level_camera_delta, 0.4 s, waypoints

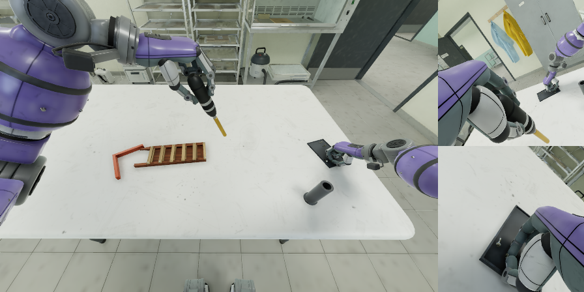R 507 550 373, -2 100 4, -39 -4 92, 0, tips 17 37 106, 19 51 107, 7 43 71, -10 41 63. L -37 172 298, 40 91 10, -85 41 -34, 22, tips 15 -25 125, 24 -62 125, 6 -61 125, -10 -43 56. Base. Head 0 50. Camera 1308, 0 77 64, 100 0 0

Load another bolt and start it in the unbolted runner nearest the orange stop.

R499496499500500500500t501504498i501495497m500500495r500501495 L500500500500500500485t501477493i498509497m499512495r500500500 B500500500
